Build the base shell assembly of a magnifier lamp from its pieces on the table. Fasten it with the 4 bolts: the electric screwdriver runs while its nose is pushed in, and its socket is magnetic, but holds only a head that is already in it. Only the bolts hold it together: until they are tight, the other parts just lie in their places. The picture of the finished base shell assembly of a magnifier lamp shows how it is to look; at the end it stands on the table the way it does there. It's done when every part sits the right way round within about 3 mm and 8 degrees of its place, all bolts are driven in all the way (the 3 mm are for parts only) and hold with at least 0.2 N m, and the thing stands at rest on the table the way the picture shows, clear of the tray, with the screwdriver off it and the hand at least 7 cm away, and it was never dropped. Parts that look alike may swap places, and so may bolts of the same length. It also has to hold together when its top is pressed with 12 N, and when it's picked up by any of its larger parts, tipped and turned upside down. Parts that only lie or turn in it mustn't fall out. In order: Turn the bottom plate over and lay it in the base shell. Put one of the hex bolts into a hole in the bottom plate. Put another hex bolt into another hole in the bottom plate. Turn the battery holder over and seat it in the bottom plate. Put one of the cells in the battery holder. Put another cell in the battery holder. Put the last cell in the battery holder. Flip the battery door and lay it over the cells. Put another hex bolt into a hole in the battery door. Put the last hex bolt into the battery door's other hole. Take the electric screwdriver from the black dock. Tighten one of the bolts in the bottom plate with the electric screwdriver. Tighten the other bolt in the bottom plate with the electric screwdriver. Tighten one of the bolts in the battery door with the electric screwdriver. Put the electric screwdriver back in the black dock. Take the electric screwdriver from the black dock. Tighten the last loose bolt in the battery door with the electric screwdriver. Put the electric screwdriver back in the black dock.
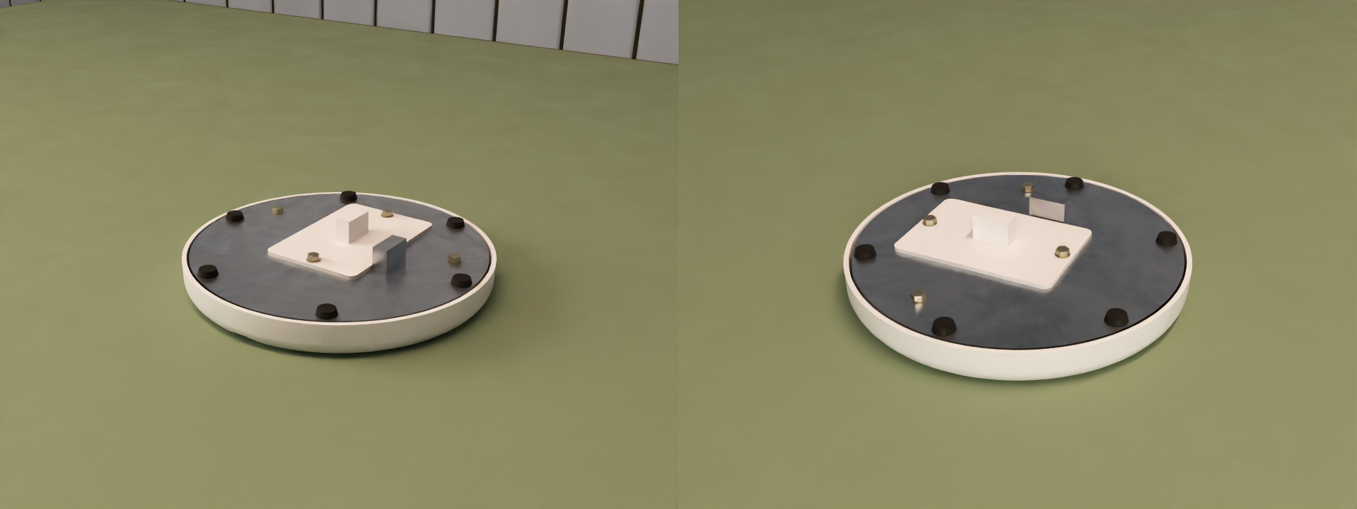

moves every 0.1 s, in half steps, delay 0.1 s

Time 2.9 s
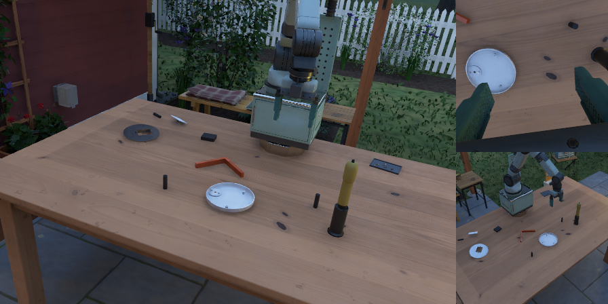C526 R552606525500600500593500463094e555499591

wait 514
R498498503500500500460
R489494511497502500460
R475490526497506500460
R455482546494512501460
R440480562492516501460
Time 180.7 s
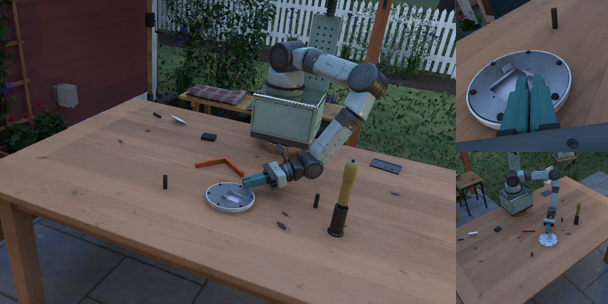C526 R521664529406525476476500597006e614579560

R501504498
R501506498
R500508500
R499508502
R500500500500500500500
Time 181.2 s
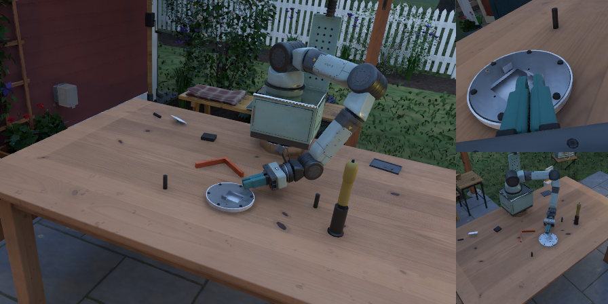C526 R520665528406524476476500597006e613581560

hold
hold
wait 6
R500500503
R500498503
R500496503
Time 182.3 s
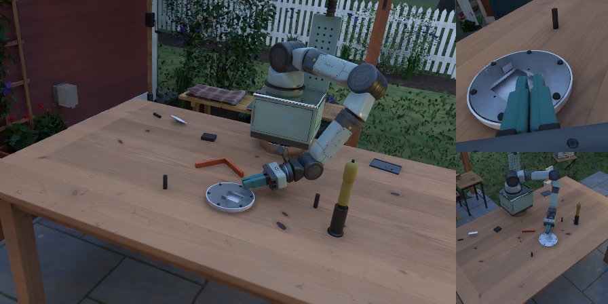C526 R520665529406524476476500597006e613580560

hold
R502500501
R501504498
R500506500
R500508500
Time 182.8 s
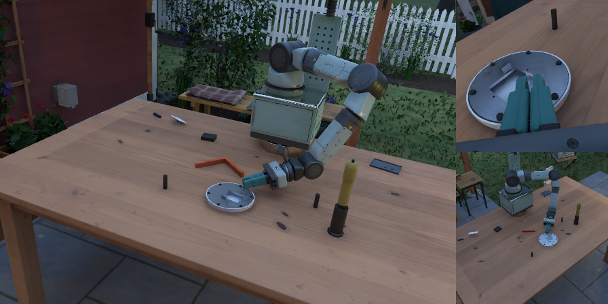C526 R521665529406524476476500597006e614580560

R500508500
R500508500
R500506500501500498500
R500506500
R500506500
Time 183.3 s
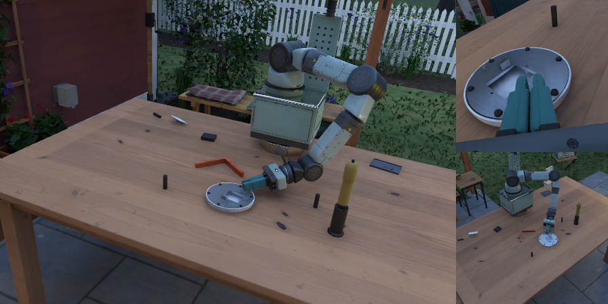C526 R521667529406525476476500597006e613582560

hold
R500500500
hold
hold
hold
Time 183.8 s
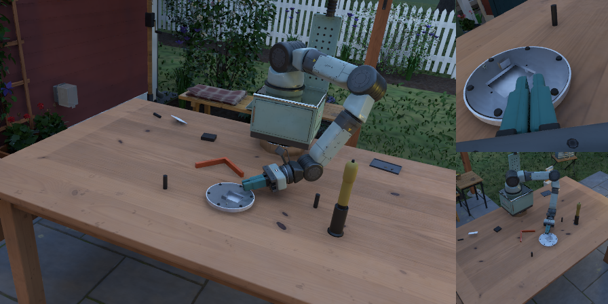C526 R521667529406525476476500597006e613582560

hold
hold
hold
hold
R500500500500500500514
R500500500500500500506
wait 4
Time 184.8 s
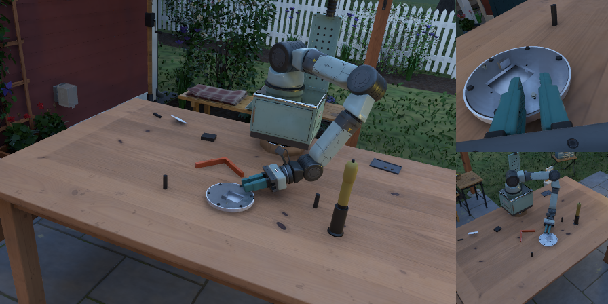C526 R521667529406525476476500597020e613582560

hold
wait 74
R500498500
R504488501
R510474503
R510454503501500498500
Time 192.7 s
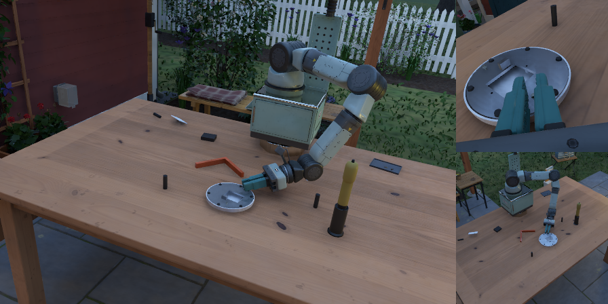C526 R521665529406525476476500597012e614579560

R498440503503502492540
R462446503510506477540
R425462508515512464540
R404474517520514455535
R401484527521514450500
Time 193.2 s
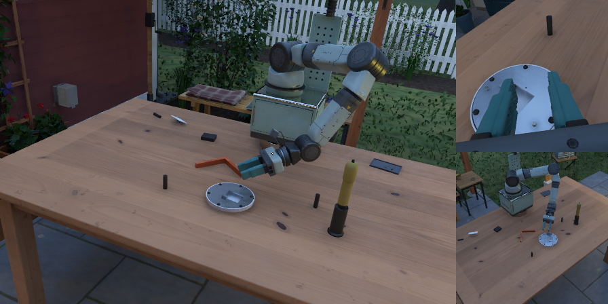C526 R512653531412544484481496598051e600555556

R407494539519514449500
R412502548516516449500
R429504549511514453500
R446502544508510461500
R455502546507508462500
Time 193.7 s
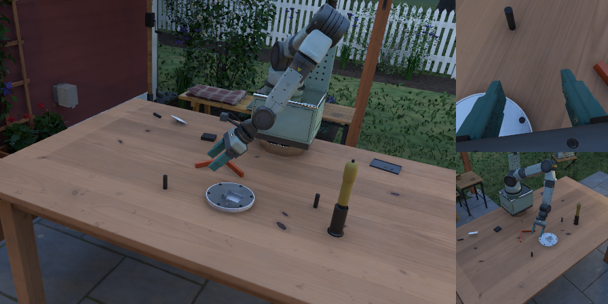C526 R490653542438579503490488599065e559533555

R455500551505510464500
R459496557505510464500
R462498559504508462500
R463500565501510463500
R464500573502512461500
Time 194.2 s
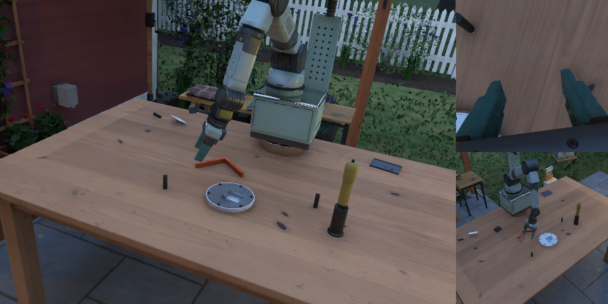C526 R479652556468594510494487599065e516522578

R471500581501510460500
R472500589499512456500
R477500598497514455500
R483498603496514456500
R490496608495512458500
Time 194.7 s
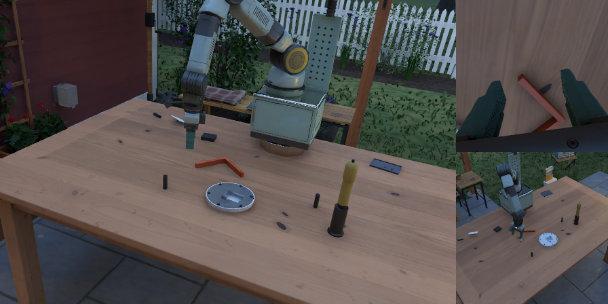C526 R472652579506599511500489599065e489525613

R497496606492512461500
R502496605492514461500
R507496606491514463500
R511496607491514463500
R516498603491514465500
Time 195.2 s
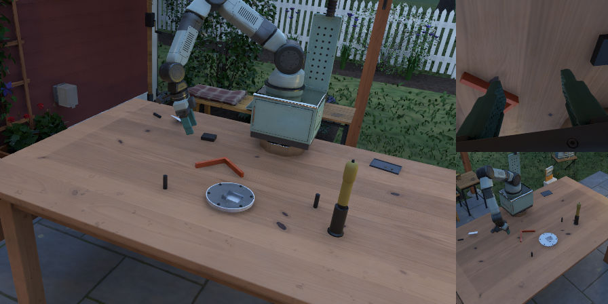C526 R472651607540592501509495599065e482533645

R522504606491514465500
R526510604490514467500
R528518595490514470500
R526524581492512474500
R520528556495508481500
